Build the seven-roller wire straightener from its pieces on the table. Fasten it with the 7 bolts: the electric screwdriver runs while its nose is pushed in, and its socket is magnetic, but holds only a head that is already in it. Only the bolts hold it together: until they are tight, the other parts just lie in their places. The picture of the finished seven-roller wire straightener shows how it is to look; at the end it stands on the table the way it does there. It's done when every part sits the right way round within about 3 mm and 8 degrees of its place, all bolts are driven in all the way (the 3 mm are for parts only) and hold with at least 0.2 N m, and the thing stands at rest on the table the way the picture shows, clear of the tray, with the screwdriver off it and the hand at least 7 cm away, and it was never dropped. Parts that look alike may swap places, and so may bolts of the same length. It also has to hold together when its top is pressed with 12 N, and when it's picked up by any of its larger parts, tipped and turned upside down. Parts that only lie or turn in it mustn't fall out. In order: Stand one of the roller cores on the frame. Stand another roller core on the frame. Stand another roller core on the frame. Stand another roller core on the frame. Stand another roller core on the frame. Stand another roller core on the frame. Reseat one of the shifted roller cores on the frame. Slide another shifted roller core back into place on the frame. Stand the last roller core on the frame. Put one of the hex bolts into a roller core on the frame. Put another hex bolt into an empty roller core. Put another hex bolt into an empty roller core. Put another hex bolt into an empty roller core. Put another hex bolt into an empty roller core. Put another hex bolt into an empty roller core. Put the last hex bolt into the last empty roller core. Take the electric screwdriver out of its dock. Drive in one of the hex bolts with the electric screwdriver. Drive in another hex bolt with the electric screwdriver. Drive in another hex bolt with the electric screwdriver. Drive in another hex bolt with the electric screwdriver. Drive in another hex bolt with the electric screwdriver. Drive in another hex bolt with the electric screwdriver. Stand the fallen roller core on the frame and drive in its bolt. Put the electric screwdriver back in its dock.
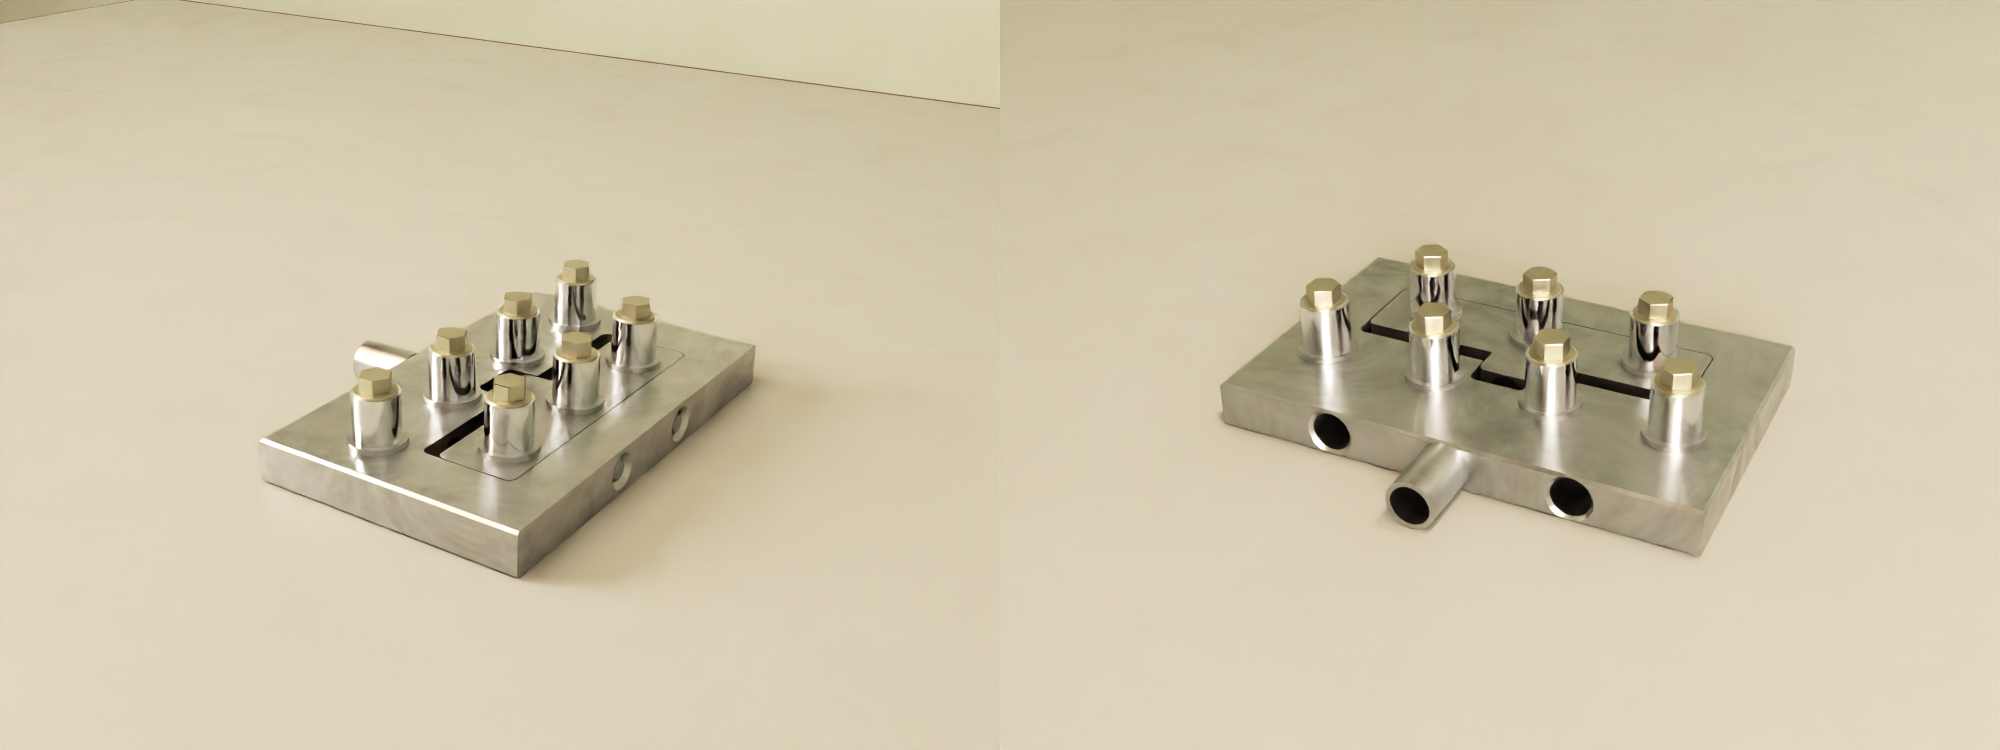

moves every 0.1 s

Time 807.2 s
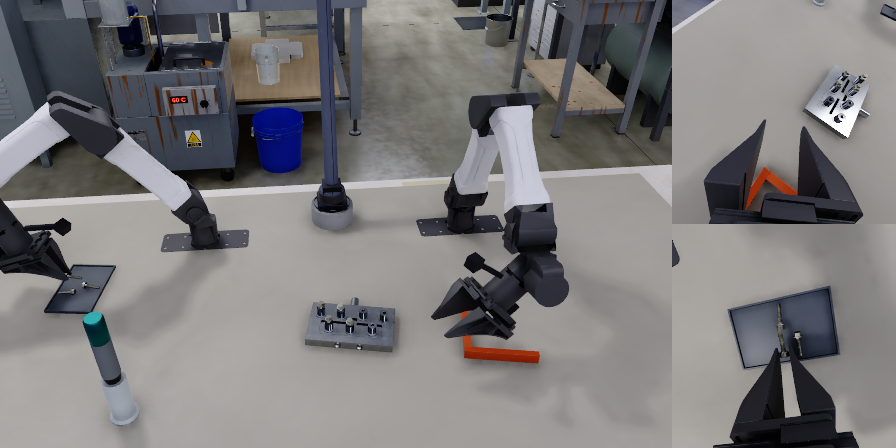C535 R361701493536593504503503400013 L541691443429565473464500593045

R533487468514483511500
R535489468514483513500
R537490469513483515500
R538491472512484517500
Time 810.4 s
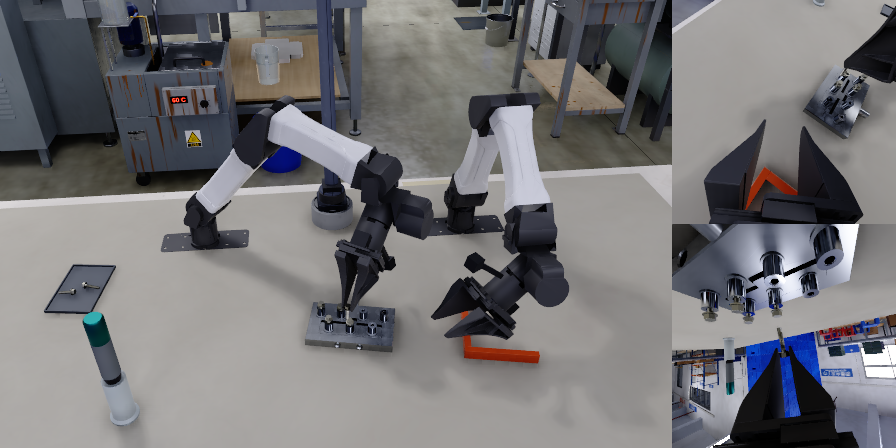C535 R501690453460559429591514460013 L541691443429565473464500593045

R542504510486493497500
R527507504490496498500
R516508500
R508507496
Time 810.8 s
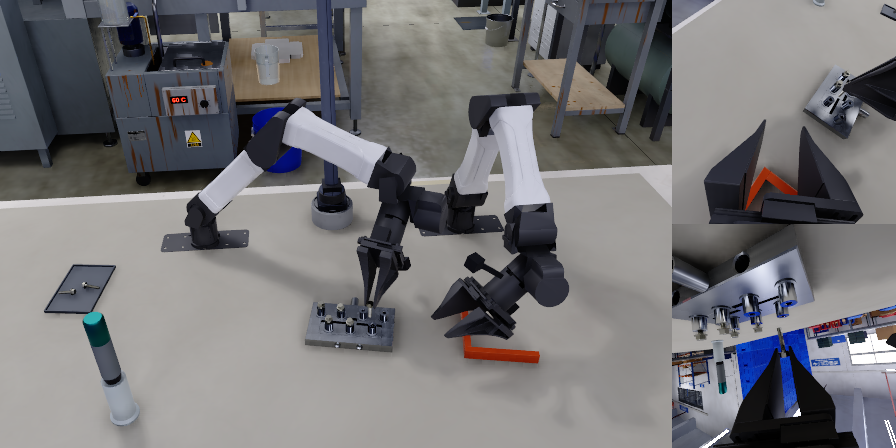C535 R509693456465553423593510465013 L541691443429565473464500593045

hold
R502502496
hold
hold
hold
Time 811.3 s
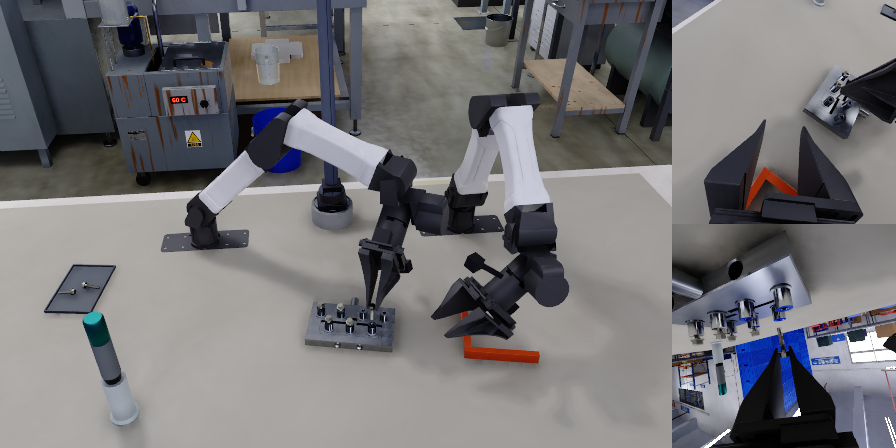C535 R510694456465553423593509464013 L541691443429565473464500593045

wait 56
R500501497
R500502496
R500503495
R500504494498500500500
R500504494
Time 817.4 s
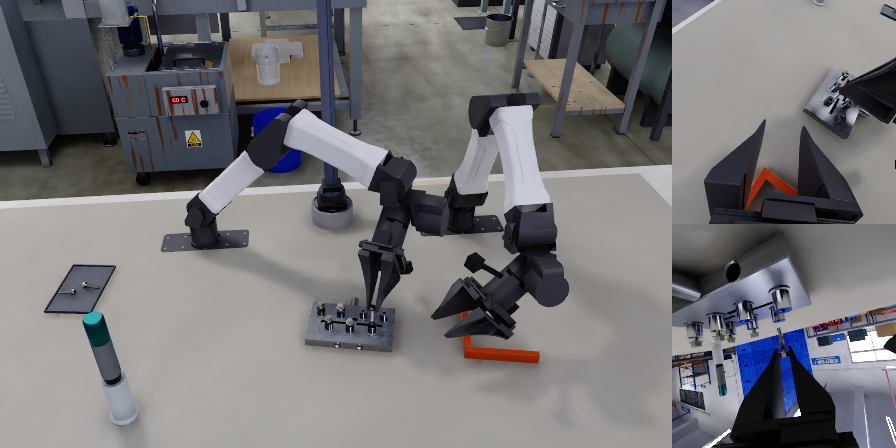C535 R510694455465553423593508464013 L541691443429565473464500593045

R501504496
hold
hold
hold
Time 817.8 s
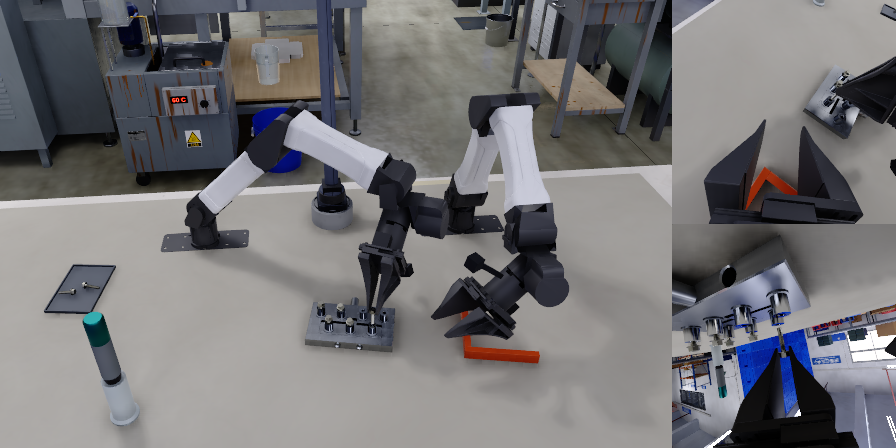C535 R510695454465553422593508464013 L541691443429565473464500593045

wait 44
R500501498
R500501499
R501502499
R501503500
R501504499
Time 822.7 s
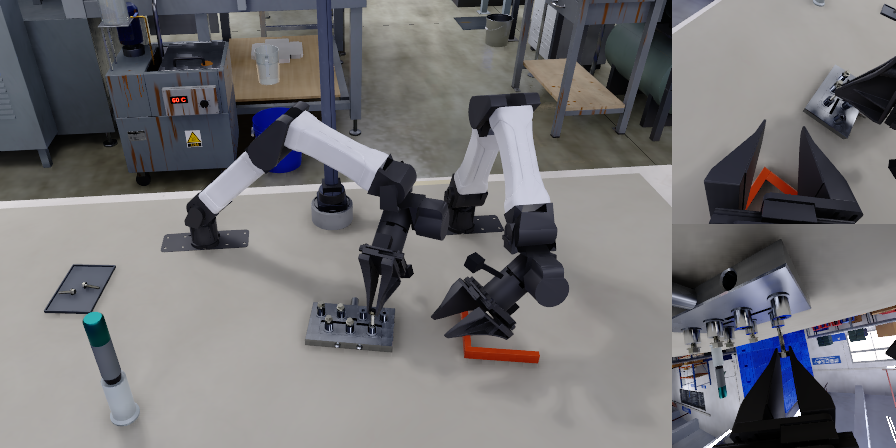C535 R510696455466553422593508464013 L541691443429565473464500593045

R501503499
R500503499
hold
hold
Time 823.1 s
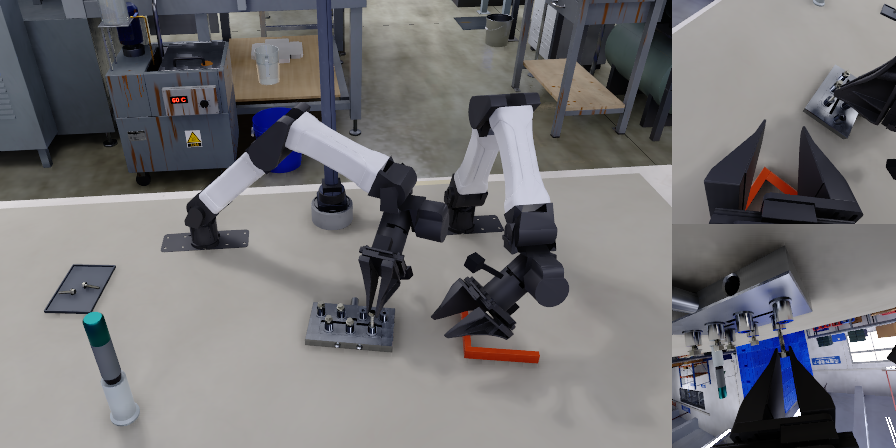C535 R510697455465553422593509464013 L541691443429565473464500593045

hold
R501500498
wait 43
R500501497
R500502496
R500504496
R501506497
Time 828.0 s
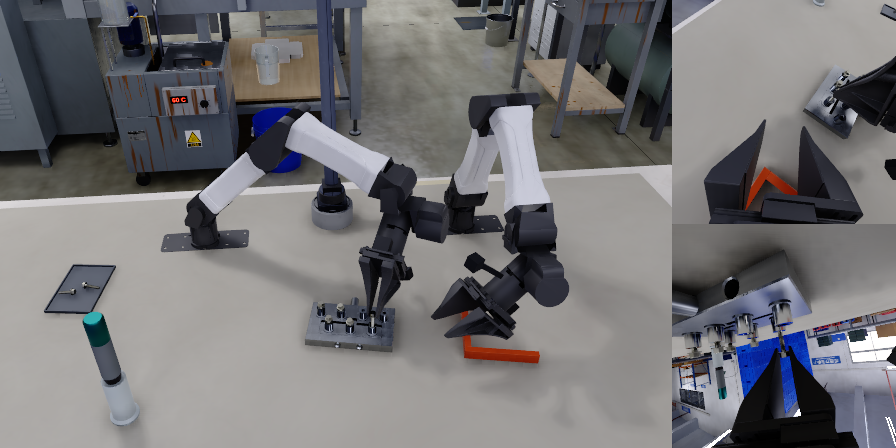C535 R510698455465553422593509464013 L541691443429565473464500593045

R501508498
R502509498
R501509498
R501508498
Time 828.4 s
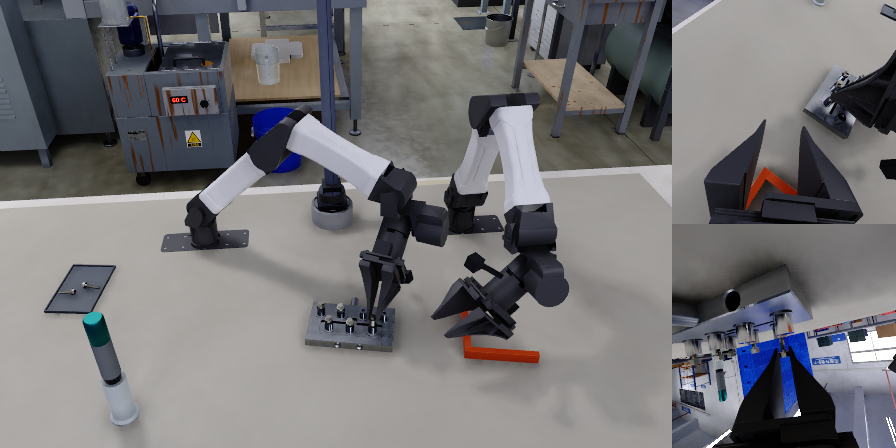C535 R510700455465553422593509464013 L541691443429565473464500593045

R501506499
R501505499
hold
hold
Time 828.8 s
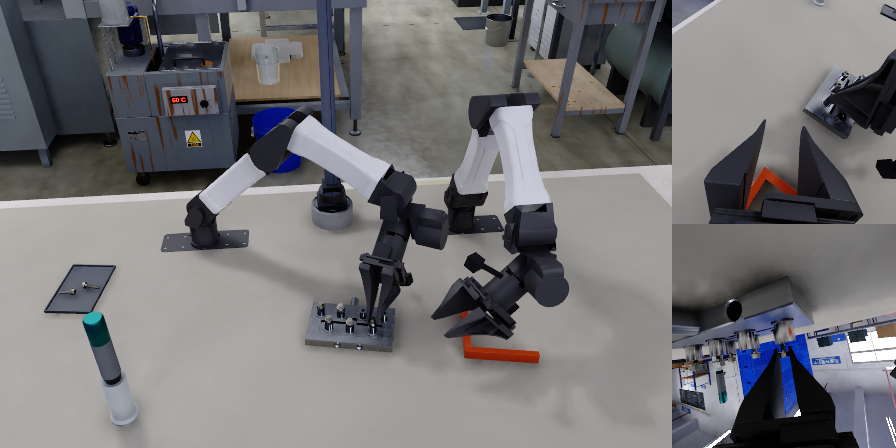C535 R511701455465553422593509464013 L541691443429565473464500593045

R500501498
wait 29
R500500498
R499499498
R499498497
R498497496
R498496496
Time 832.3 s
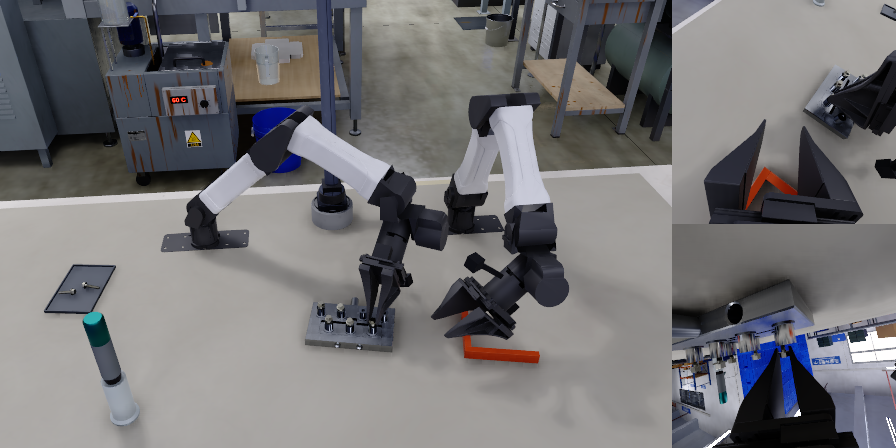C535 R510702454465553422593508464013 L541691443429565473464500593045

R499495497
R499495497
hold
hold
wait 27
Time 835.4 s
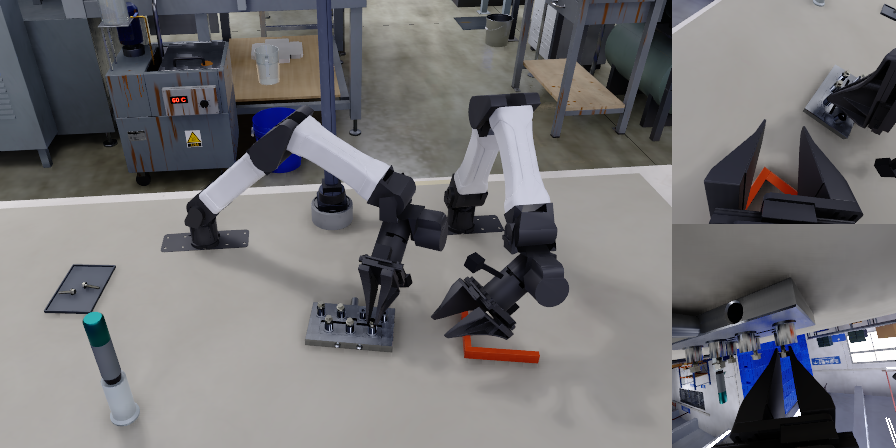C535 R510701454465553422593509464013 L541691443429565473464500593045

R500496498498500500514
R500496498498500500507
hold
hold
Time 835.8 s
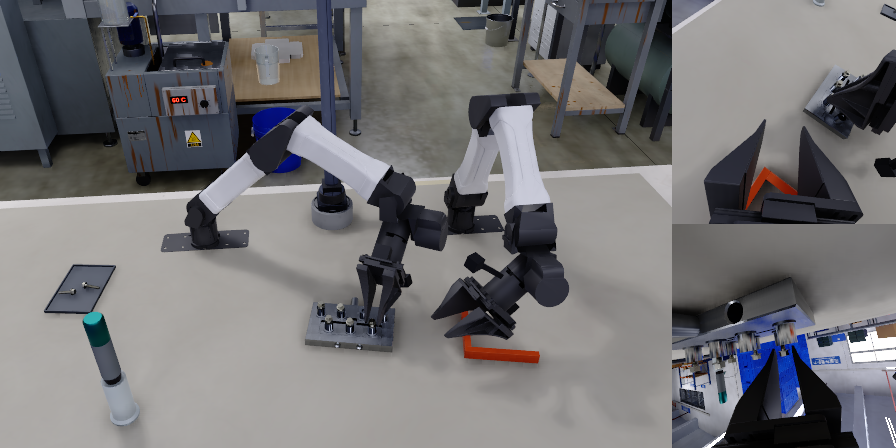C535 R510701454465552422593509464020 L541691443429565473464500593045

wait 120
R500496498
R500494498
R500491498
R500483498
R499474498
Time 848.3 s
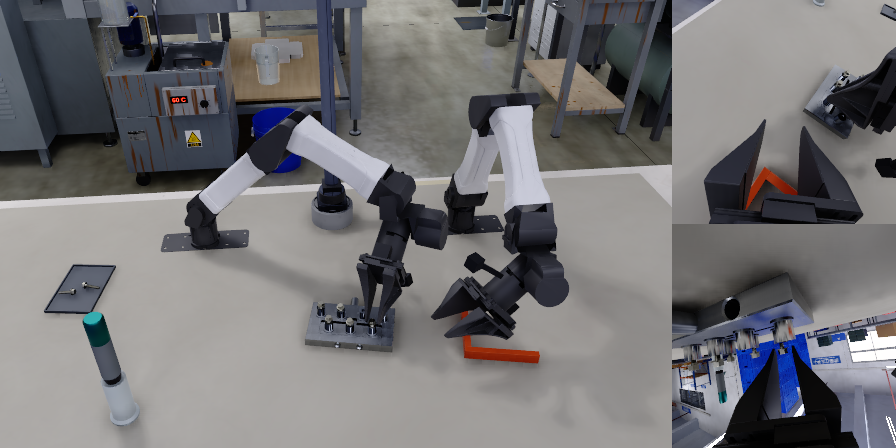C535 R510700454465552422593508464020 L541691443429565473464500593045

R493469496499501501500
R485468493500502501500
R471475485501505502500
R457483477502508502500
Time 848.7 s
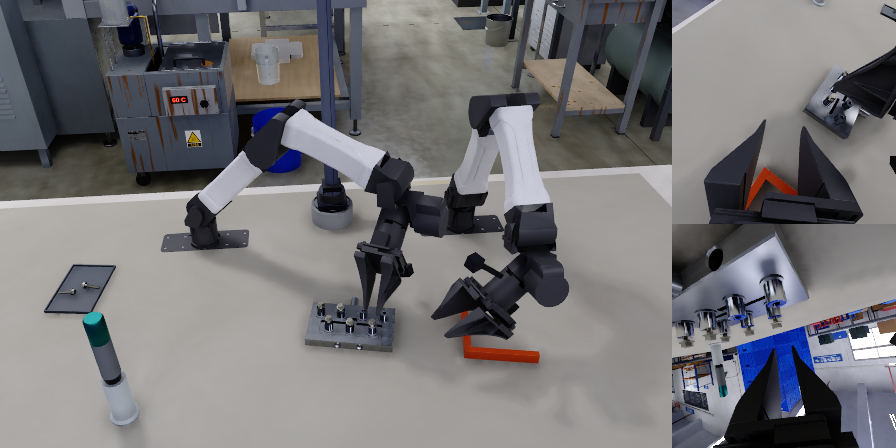C535 R508692452465552422592506462020 L541691443429565473464500593045

R445493472503510502500
R438499470504512502500
R436502470504512500500
R437503471503512498500
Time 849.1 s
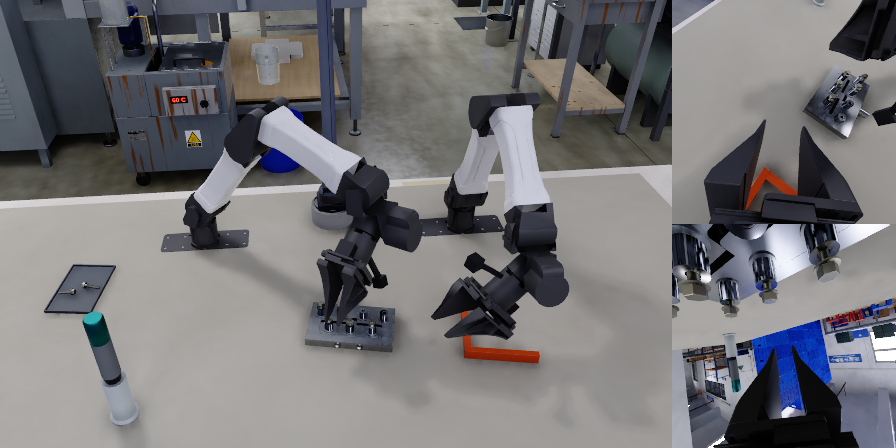C535 R489691443453553429586510450020 L541691443429565473464500593045

R436503474503512497500
R436503477502512496500
R436503480502512496500
R435503484502512496500
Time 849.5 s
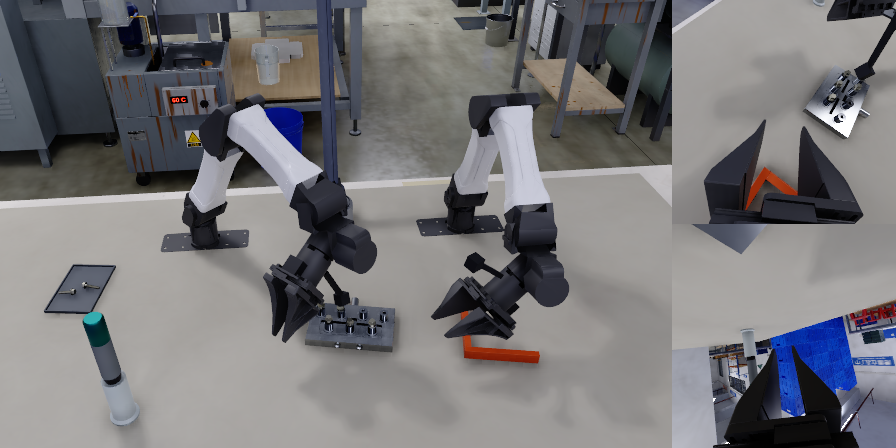C535 R467692436443555439578511438020 L541691443429565473464500593045

R434504488502512496500
R433504492502513496500
R432504496502513496500
R432504499501513496500
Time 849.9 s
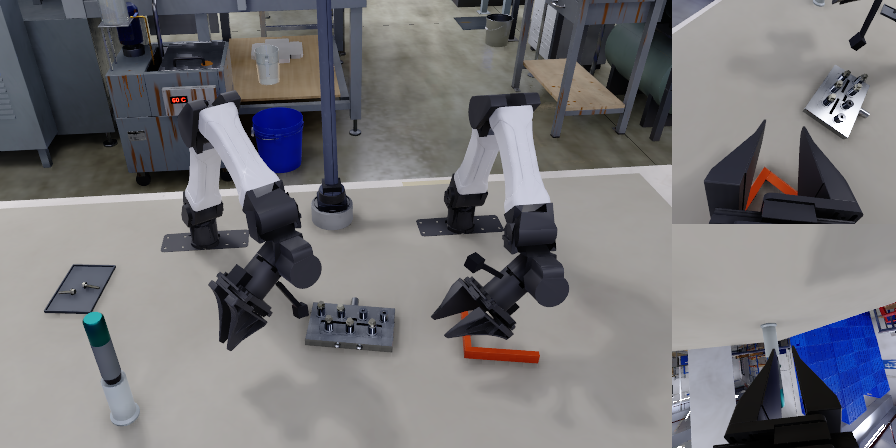C535 R445693434435557450567512427020 L541691443429565473464500593045

R432503504501513496500
R433504507501512496504
R434504510501512495500
R435505513501512495500
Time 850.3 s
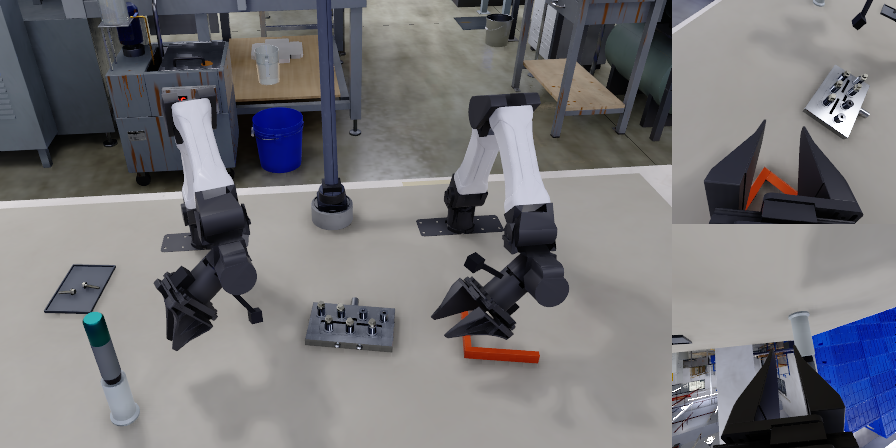C535 R422694437429560462555512417024 L541691443429565473464500593045

R436505517500512495500
R437505521500513496495
R439505525500513496500
R439505530500513496500
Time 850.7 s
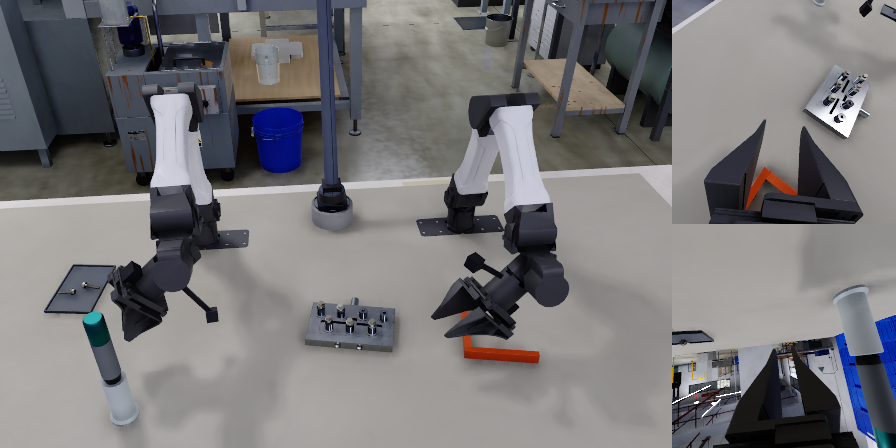C535 R401695445426562475541511409019 L541691443429565473464500593045

R441505535499513496500
R444505539499513496500
R447505542499513497500
R449505545499514497500
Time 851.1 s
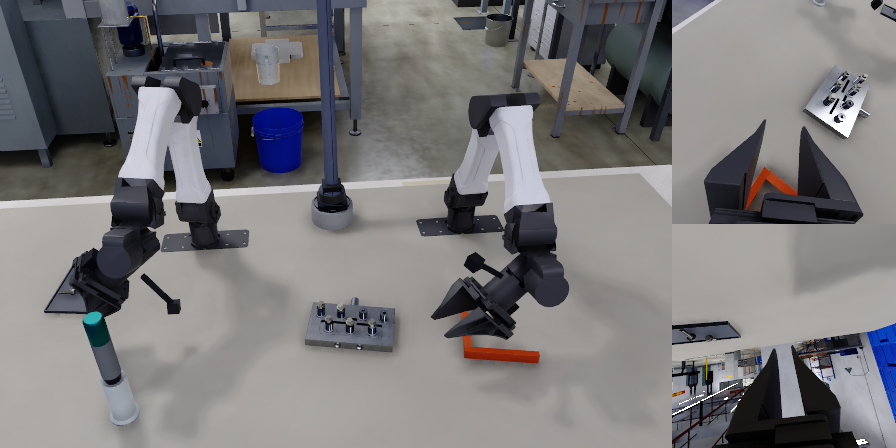C535 R382697458424564488525511404019 L541691443429565473464500593045

R453505548499514497500
R456505551498514497500
R461506553498513497500
R466507553498513497500
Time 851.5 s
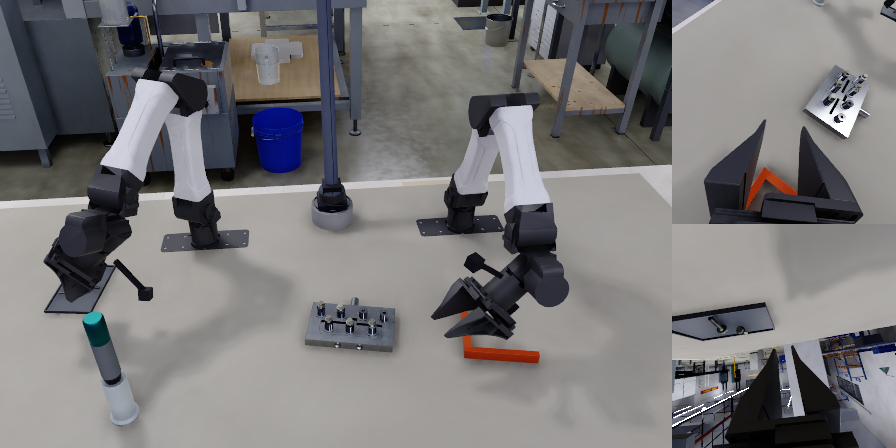C535 R368698476424565502507510401019 L541691443429565473464500593045

R474510545498510498500
R482514534498507498500
R489516519498504499500
R494515507
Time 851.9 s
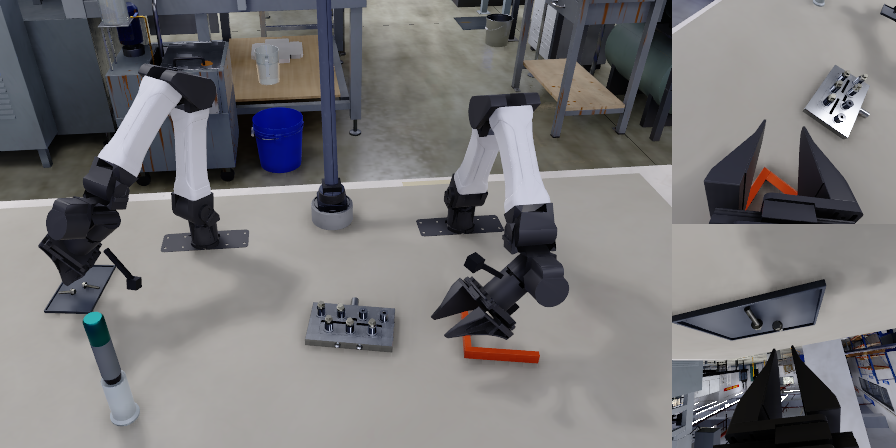C535 R361702489426567510496511401019 L541691443429565473464500593045

R496510498
R498506495
hold
R499502496
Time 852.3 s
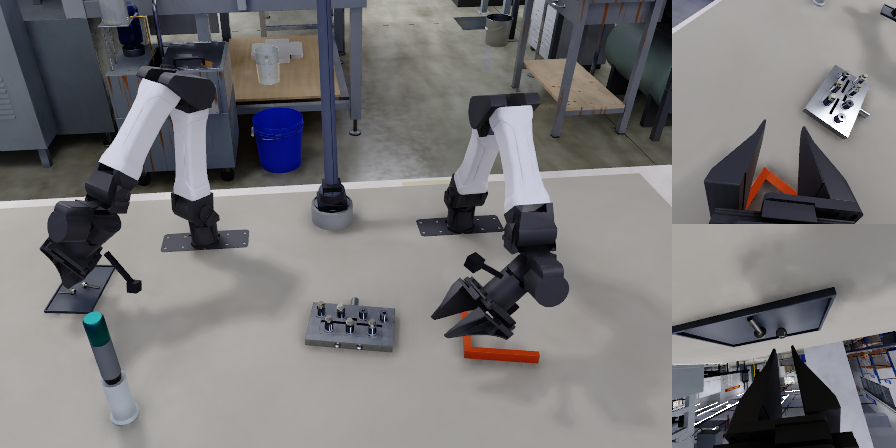C535 R360705491426567510495509401019 L541691443429565473464500593045

hold
hold
hold
hold
R500501498
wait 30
R500502498
R500504497
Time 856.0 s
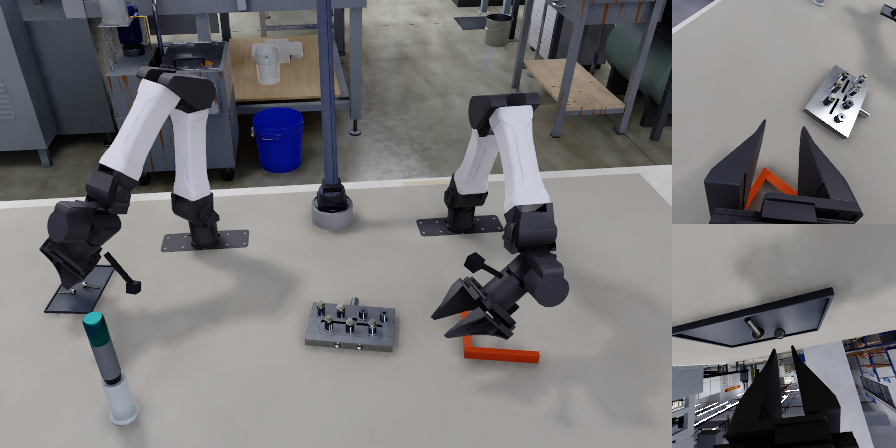C535 R360705490426567510494509401019 L541691443429565473464500593045

R500507497
R500510497
R500511497
R500512497
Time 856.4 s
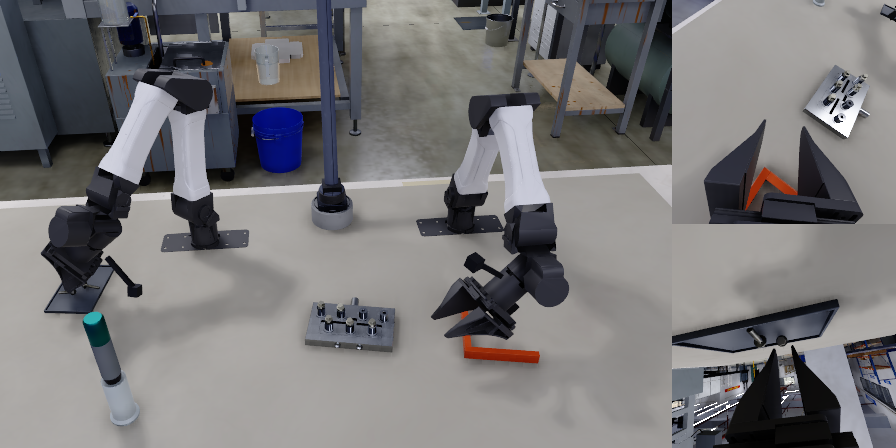C535 R360708491427567511495510401019 L541691443429565473464500593045

R499510497
R499509497
hold
hold
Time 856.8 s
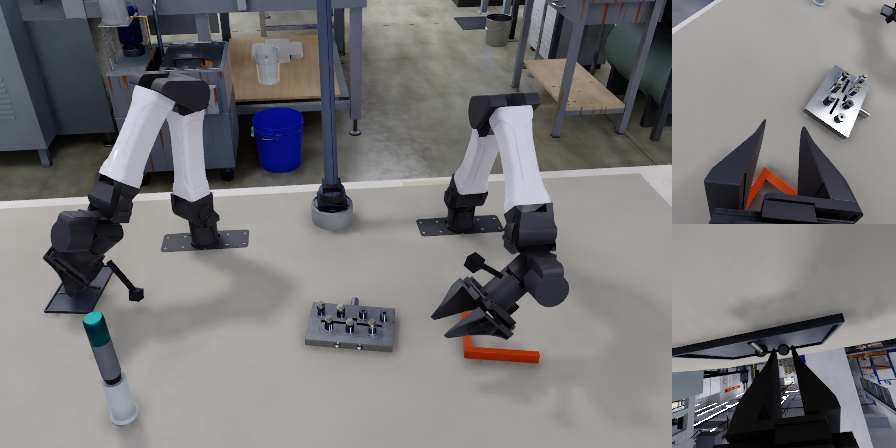C535 R360710491426567510495510401019 L541691443429565473464500593045

hold
hold
hold
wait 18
R500501498500499499495
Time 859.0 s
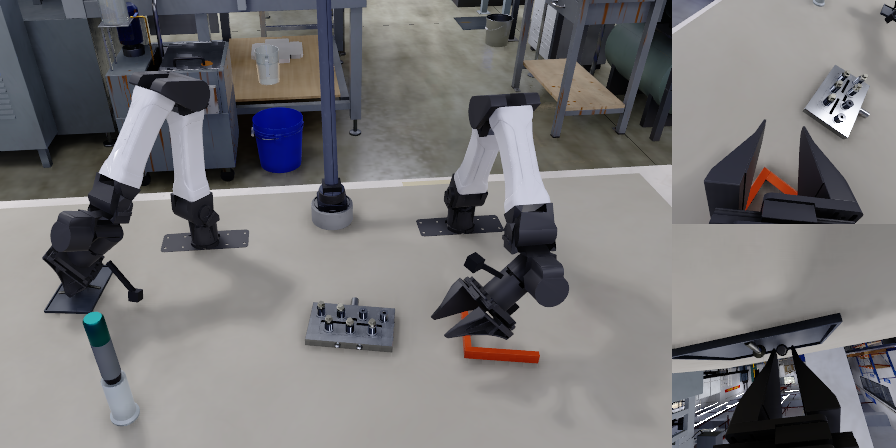C535 R360710490426567510495509401019 L541691443429565473464500593045

hold
R500501498500499499496
hold
R501501498500499500496
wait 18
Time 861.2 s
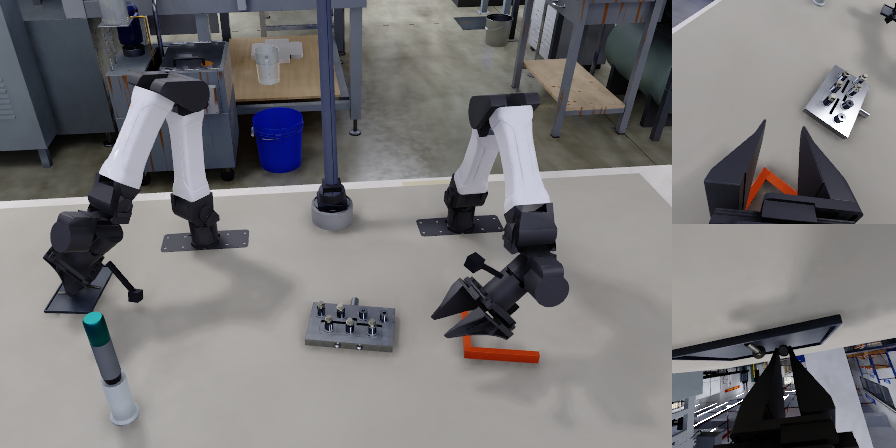C535 R360710490426567510495509401013 L541691443429564473464500593045

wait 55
R500500499
R500498499
R500495499
R500489499
R501484499500499499500
R503482498502497499500
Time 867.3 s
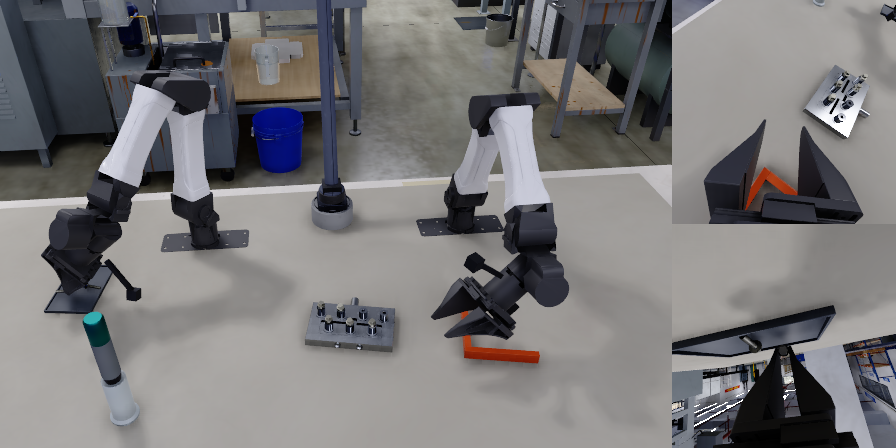C535 R359708489426566509495508400013 L541691443429564473464500593045

R506483496505494498500
R510488490509488496500
R513492485512484496500
R515496481515480495500
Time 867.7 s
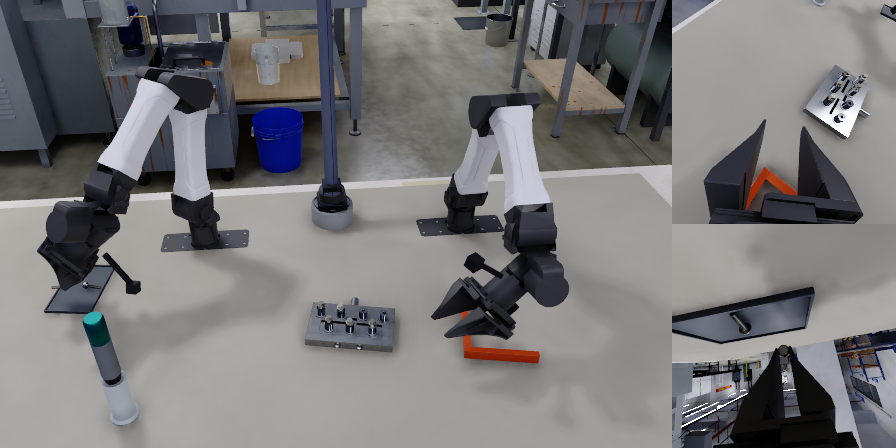C535 R361703485425566505503511401013 L541691443429564473464500593045

R517499479517477495500
R519499477518475496500
R520499477518475496500
R520499477518474497500
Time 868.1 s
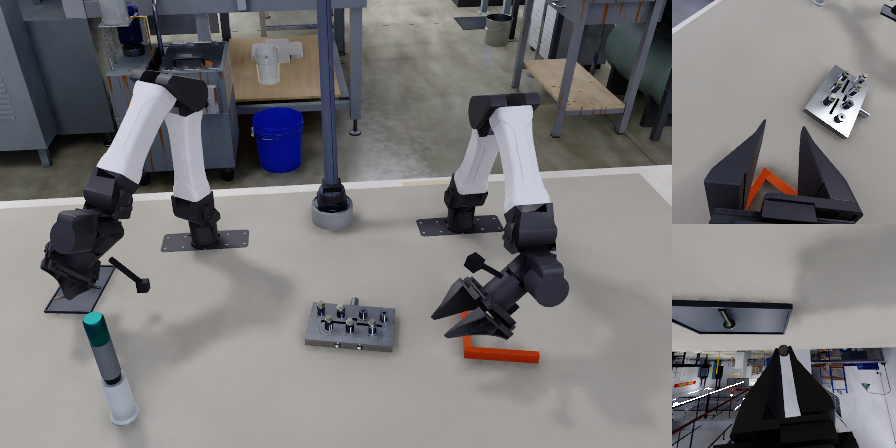C535 R365702477427568499524524406013 L541691443429564473464500593045

R521499478518475497500
R521499479518474498500
R522498479518474498500
R523498480518474498500
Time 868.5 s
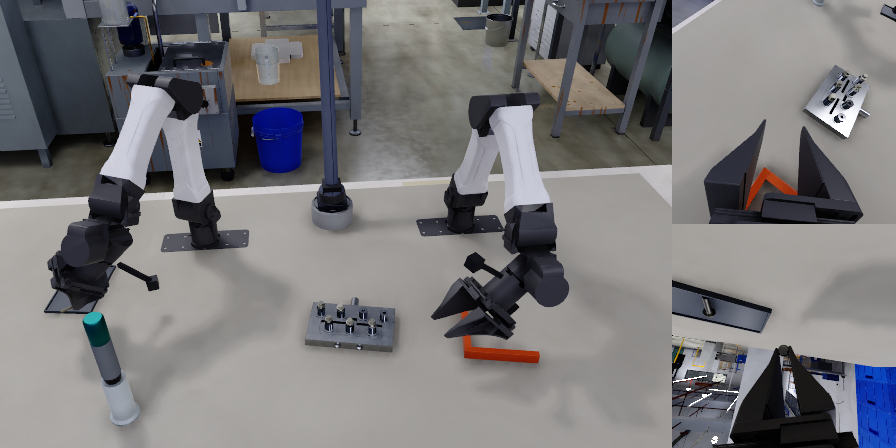C535 R371701469429570491546537419013 L541691443429564473464500593045

R524498480518474499500
R525498481518474499500
R526498482518474500500
R526498482518474500500
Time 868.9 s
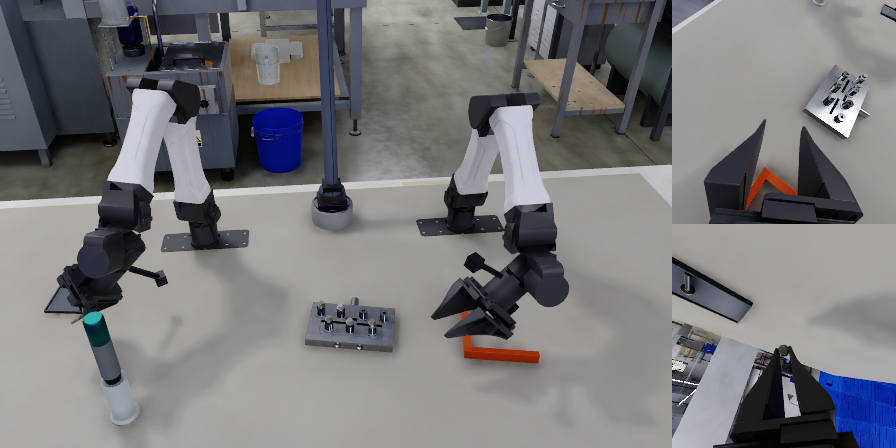C535 R379700462432572485564547439013 L541691443429564473464500593045

R526498483518474501500
R527499483518474501500
R527498484518474502500
R528498485518474502500
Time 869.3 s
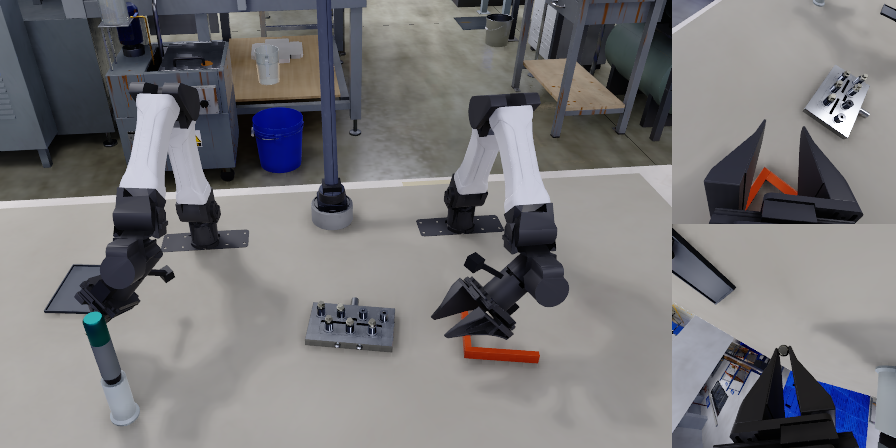C535 R387699455435573479575555463013 L541691443429564473464500593045

R529498485517474503500
R530498486517474503500
R531499487517474503500
R531499488517474503500
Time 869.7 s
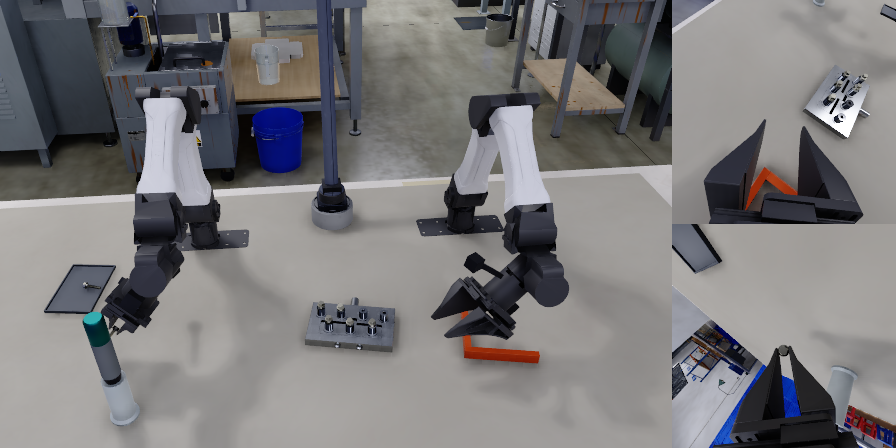C535 R395699450439574474579560487013 L541691443429564473464500593045

R532499488517474504500
R532498489517474504500
R533498490517474505500
R533498491516473505500
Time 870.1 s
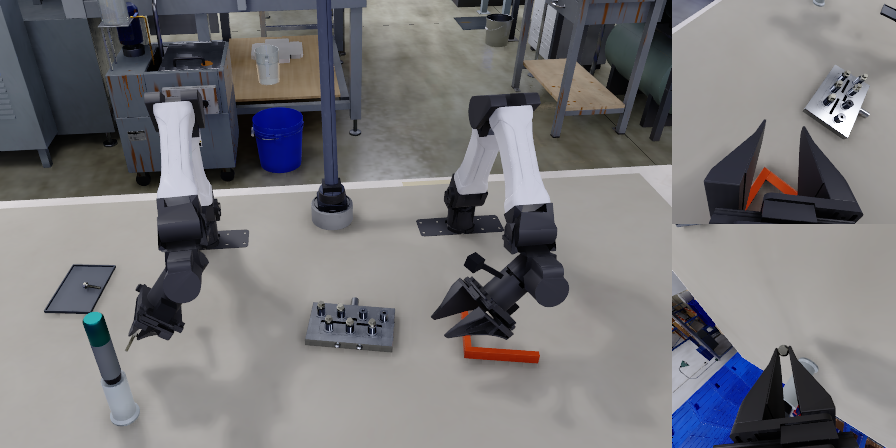C535 R406698445443576469575563518013 L541691443429564473464500593045

R534498492516473505500
R534497493516473506500
R534497493516473506500
R535498495516474507500
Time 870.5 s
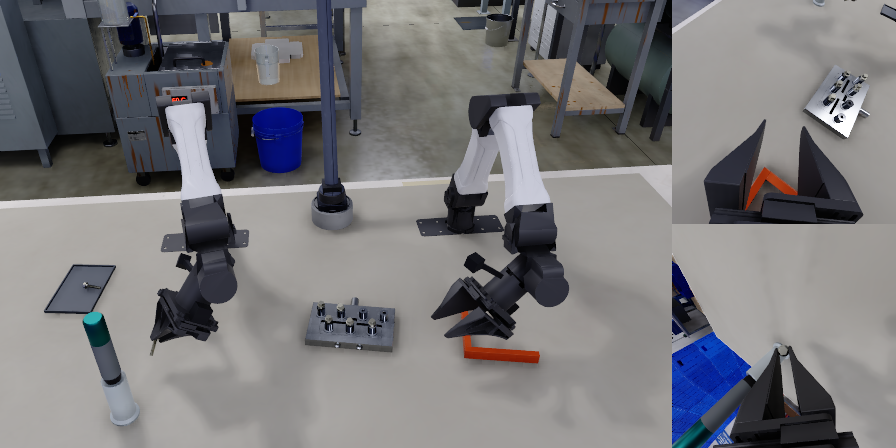C535 R416697442448578465564563544013 L541691443429564473464500593045

R535499496516474507500
R535499497515474507500
R536499497515473507500
R536498498515473507500
